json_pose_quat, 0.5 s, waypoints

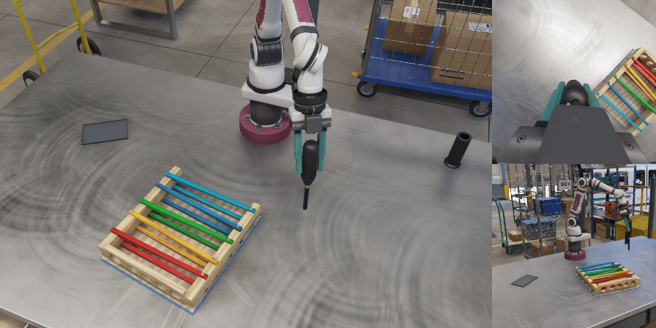R 367 230 1026, 26 15 -95, 47 -88 -1, 36. Camera 1027 354 1741, -63 -26 -73, -36 93 -2
{"arm": {"position": [0.367, 0.230, 1.026], "rotation": [0.042, -0.959, -0.239, -0.146], "gripper": 0.036}}

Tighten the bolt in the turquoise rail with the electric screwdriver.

{"arm": {"position": [0.380, 0.119, 1.011], "rotation": [0.019, -0.983, -0.108, -0.150], "gripper": 0.000}}
